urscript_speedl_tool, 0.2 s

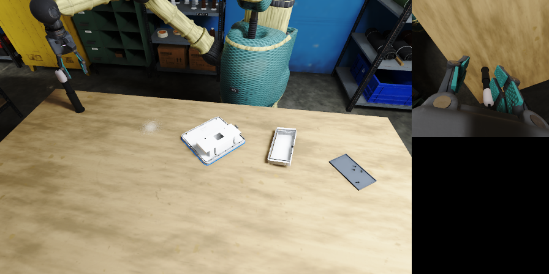R -552 491 844, -1 100 3, -80 1 -60, 55. Base. Camera 750, 0 73 68, 100 1 0

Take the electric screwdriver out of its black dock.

speedl(in_tool([-0.197, 0.111, -0.051, 0.00, 0.06, 0.04]), a=5)
rq_move(129)
set_base([0.000, 0.000, 0.00])
